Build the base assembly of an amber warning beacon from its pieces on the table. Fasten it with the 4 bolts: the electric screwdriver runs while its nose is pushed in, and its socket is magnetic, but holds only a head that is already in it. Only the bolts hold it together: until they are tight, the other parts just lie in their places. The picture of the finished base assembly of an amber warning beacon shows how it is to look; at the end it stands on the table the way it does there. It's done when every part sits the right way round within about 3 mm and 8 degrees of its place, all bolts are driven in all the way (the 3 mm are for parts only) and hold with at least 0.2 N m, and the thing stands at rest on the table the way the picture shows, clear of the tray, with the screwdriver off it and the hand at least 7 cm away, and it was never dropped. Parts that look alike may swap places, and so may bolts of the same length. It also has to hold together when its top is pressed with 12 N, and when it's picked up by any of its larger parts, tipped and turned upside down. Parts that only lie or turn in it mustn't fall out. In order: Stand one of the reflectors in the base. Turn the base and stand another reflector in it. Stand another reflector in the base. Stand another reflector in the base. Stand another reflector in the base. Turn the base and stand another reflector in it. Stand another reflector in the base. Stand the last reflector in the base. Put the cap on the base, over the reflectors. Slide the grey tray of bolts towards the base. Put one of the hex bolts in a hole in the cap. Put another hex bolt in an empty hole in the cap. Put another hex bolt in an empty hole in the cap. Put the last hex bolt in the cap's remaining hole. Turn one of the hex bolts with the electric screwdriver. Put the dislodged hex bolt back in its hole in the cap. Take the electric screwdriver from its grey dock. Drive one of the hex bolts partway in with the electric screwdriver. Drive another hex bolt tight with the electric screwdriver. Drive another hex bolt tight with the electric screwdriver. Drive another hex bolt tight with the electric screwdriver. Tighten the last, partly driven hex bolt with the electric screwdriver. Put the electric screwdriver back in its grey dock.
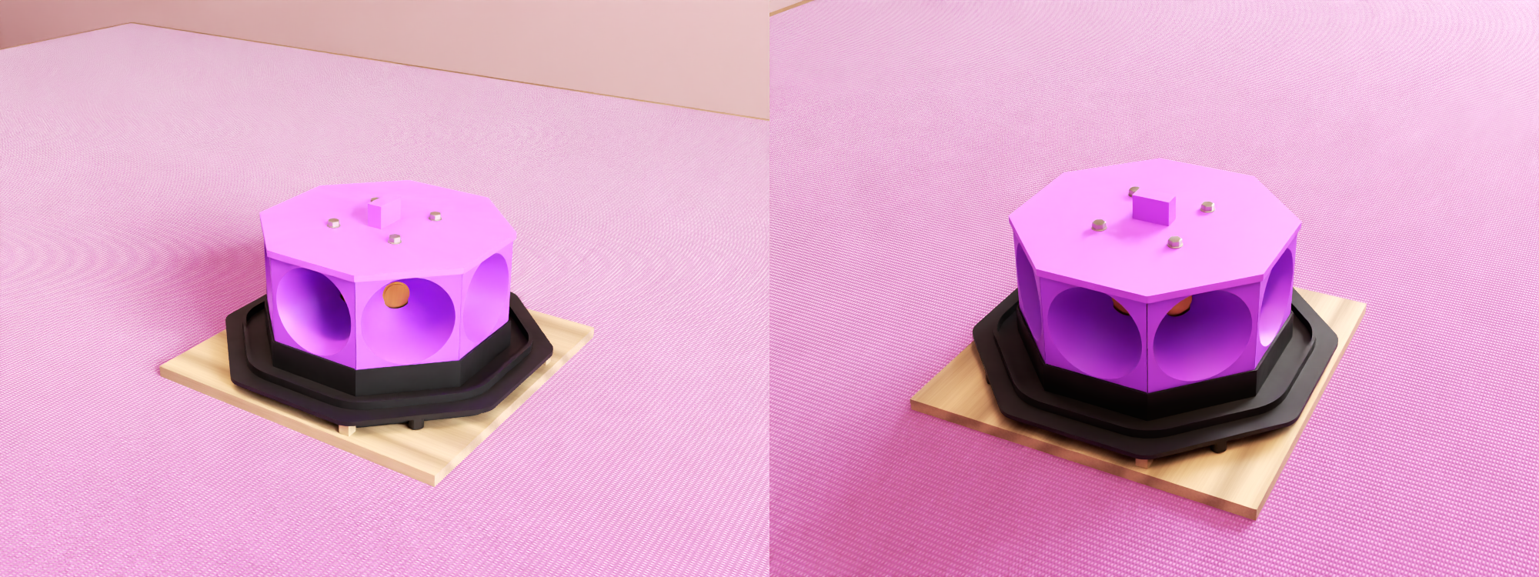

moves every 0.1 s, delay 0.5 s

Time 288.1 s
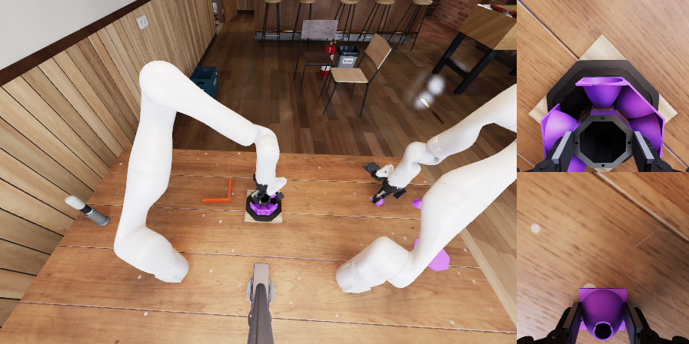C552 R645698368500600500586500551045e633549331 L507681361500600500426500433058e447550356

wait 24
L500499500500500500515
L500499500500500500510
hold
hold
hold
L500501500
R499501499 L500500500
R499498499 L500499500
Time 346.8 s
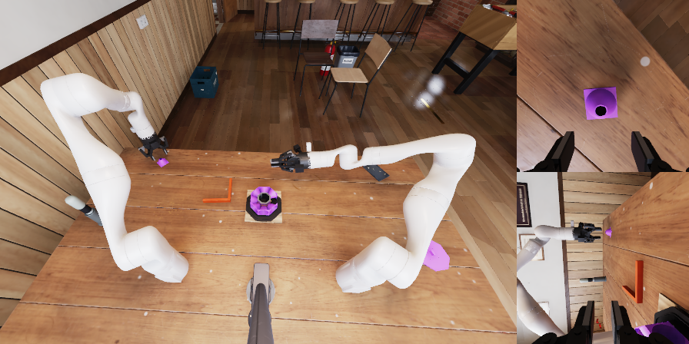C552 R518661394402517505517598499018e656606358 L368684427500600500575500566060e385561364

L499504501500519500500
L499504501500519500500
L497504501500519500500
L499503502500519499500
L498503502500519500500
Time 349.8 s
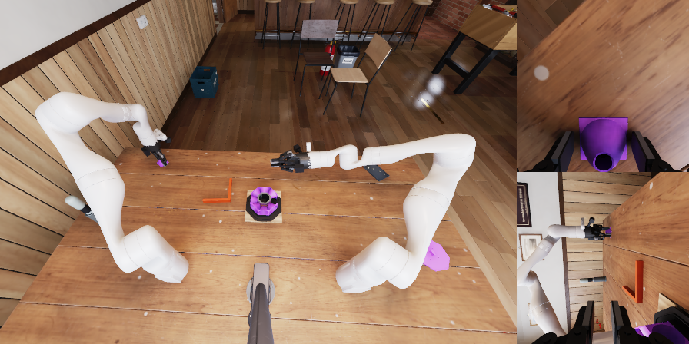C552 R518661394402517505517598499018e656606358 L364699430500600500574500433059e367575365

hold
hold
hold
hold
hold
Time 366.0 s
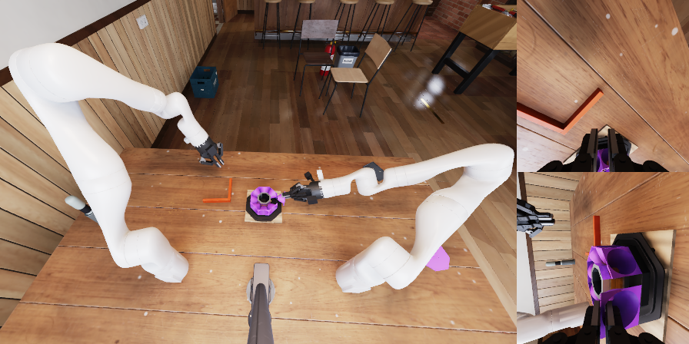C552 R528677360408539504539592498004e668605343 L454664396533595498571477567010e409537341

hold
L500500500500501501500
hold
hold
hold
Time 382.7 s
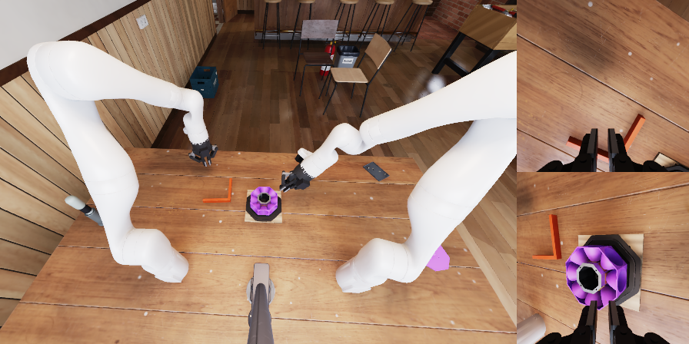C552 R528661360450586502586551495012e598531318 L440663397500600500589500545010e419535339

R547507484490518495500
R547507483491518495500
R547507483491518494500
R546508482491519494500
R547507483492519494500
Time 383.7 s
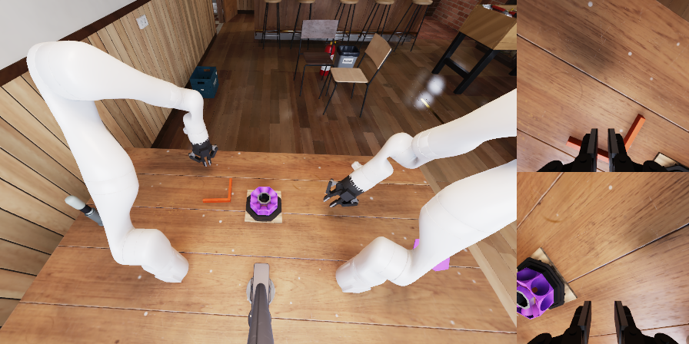C552 R574665345462593502574531440024e598526299 L440663397500600500589500545010e419535339

R548507483494519494500
R548508483494520494500
R548508483494520494500
R548507484495520494500
R548507484496519494500e517504504
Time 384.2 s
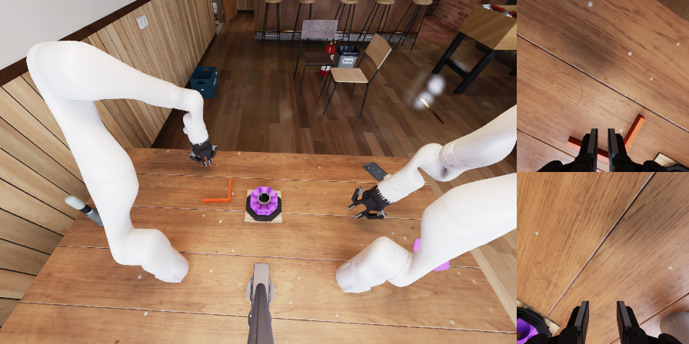C552 R598669336471596503550518415029e600526297 L440663397500600500589500545010e419535339

R547508483496519495500
R546507483496520495500
R547507483496520494500
R547507483497520494500
R547507483497520495500
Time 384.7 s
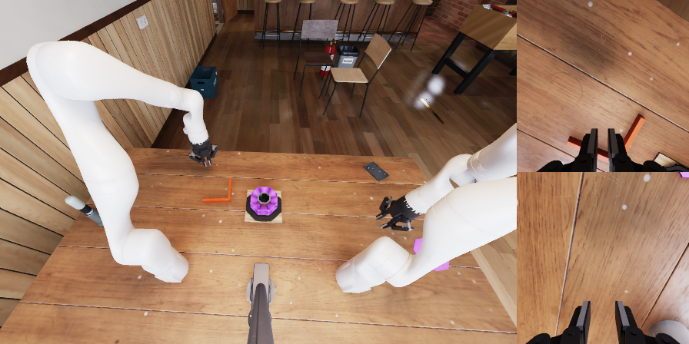C552 R623672327481598502517506402026e605527299 L440663397500600500589500545010e419535339

R547507483498520495500
R546507484498519494500
R542506484499518495500
R535505488499515496500
R523503491499510497500
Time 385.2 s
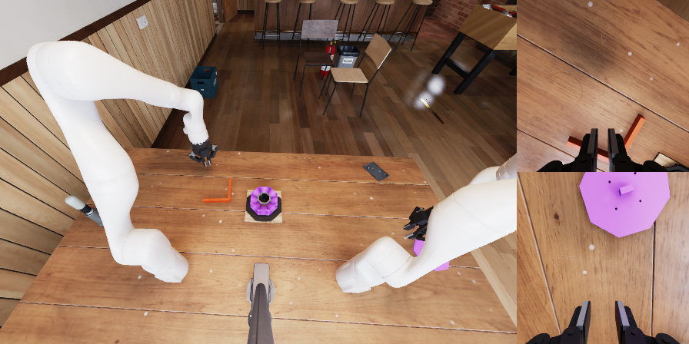C552 R648676318490599502481500402026e615530302 L440663397500600500589500545010e419535339

R512502496500505498500
hold
hold
hold
hold
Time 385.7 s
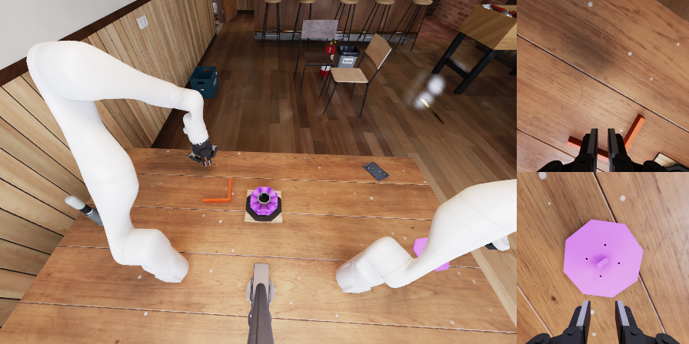C552 R669679310498600501451500413026e626535305 L440663397500600500589500545010e419535339

R500500500
hold
hold
hold
hold
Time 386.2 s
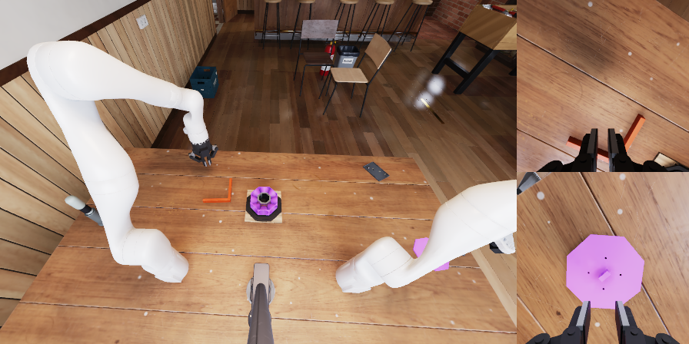C552 R673680308500600501446501416026e628536305 L440663397500600500589500545010e419535339

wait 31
R500500500500501500500
R500501500500503500500
R501503500500506500500
R501506499500511500500
R502507498500516500500
R502508497500518500500
R503509497500519500500
R503510498500520500500
R502509498500520500500e508506506
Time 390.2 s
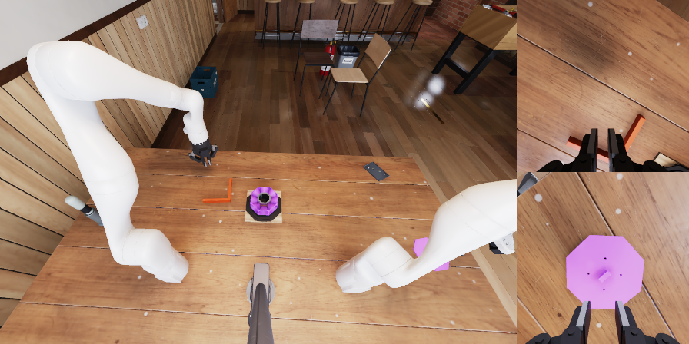C552 R673680308500600501442501419026e628536306 L440663397500600500589500545010e419535339

R502509498499519500500
R503509497499519500500
R503509499500519500500
R503508497500518499500
R501509498500516500500
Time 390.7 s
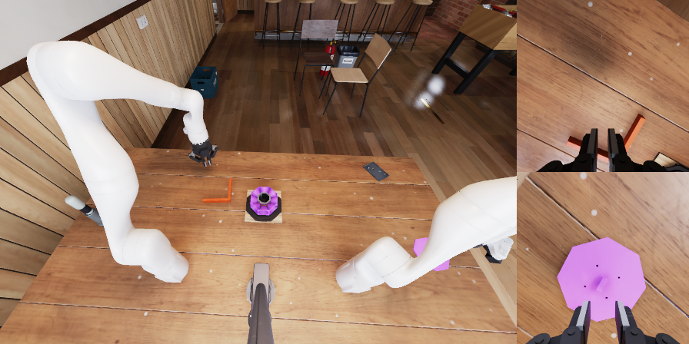C552 R675685307500600501419501442026e632539310 L440663397500600500589500545010e419535339

R501510498500512500500
R502509499500507499500
R500510500500503500500
R500509500
R500507500
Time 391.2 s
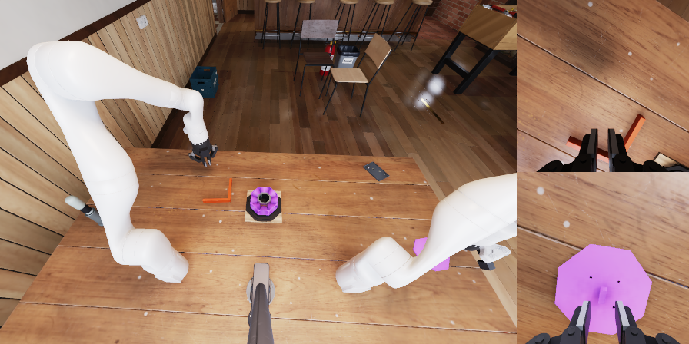C552 R676690306501600500404501473026e636542314 L440663397500600500589500545010e419535339

R500505500
R500503500
hold
R500500500
R500500500500500500474
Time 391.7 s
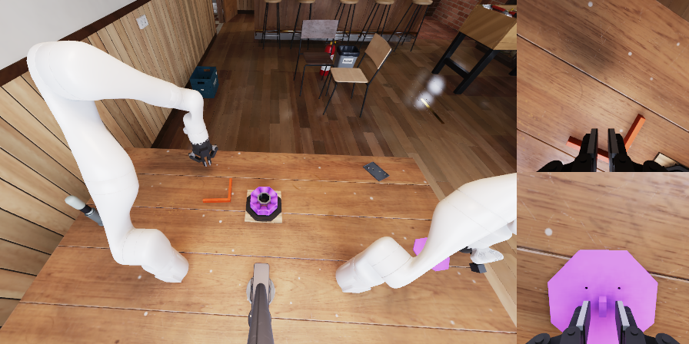C552 R676695305500600500401500485026e640546316 L440663397500600500589500545010e419535339

hold
hold
hold
hold
hold
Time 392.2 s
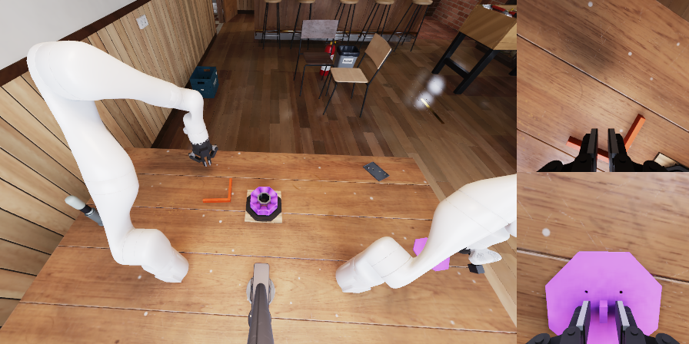C552 R676696305500600500401500485026e641547315 L440663397500600500589500545010e419535339

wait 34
R500499500
R500495500
R500489501
R500479501
R499472500
R498468502500499500500
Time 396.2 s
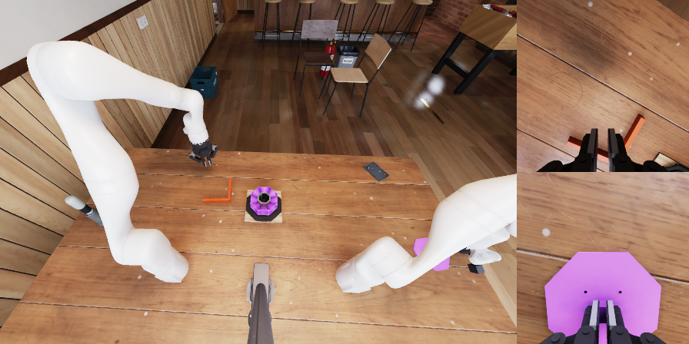C552 R676696305500600500401500486006e641547315 L440663397500600500589500545010e419535339

R492471505500495500500
R481478511500489500500
R469487516499484501500
R461493522499480500500
R458495525500478500500
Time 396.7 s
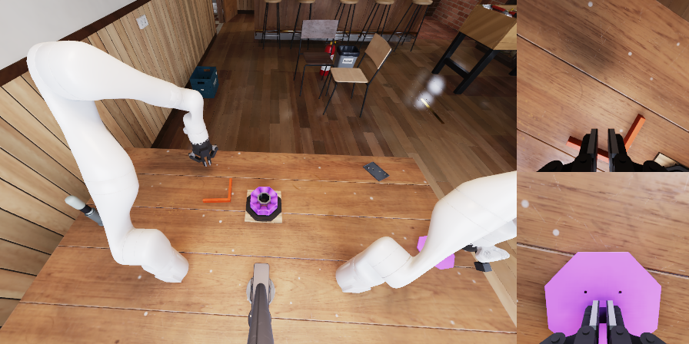C552 R676688305501600500401501486006e634542315 L440663397500600500589500545010e419535339

R456496526500477500500
R457496525500477500500
R457496526500477500500
R457496526500477501500
R456497526500476501500
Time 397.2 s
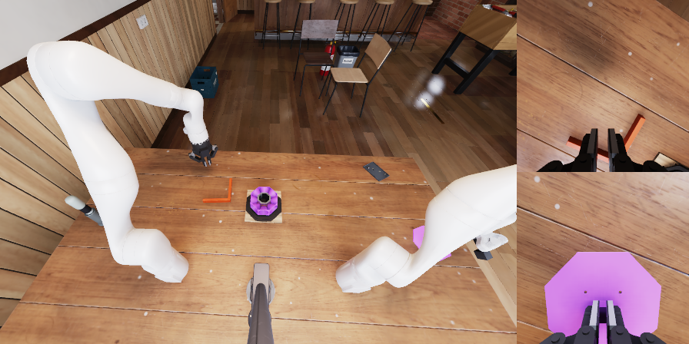C552 R664678312501600500407501464006e618534312 L440663397500600500589500545010e419535339

R456497525500476500500
R456497526500477500500
R457497526501477501500
R456497526500477501500
R456496526500476501500
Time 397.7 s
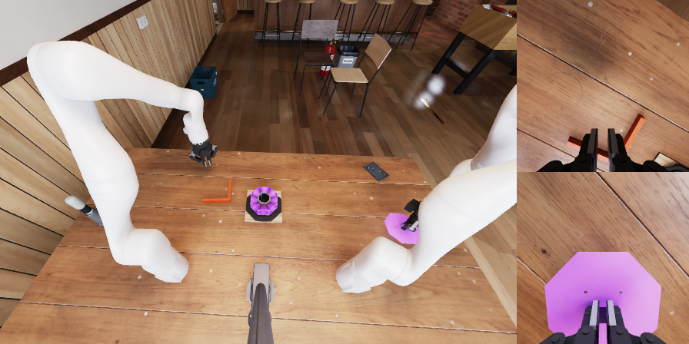C552 R644676325501600501427501432006e603529309 L440663397500600500589500545010e419535339

R456496526500477500500
R456497523501477501500e492500501
R455496521501477501500
R454495517500476501500
R452496512500476500500
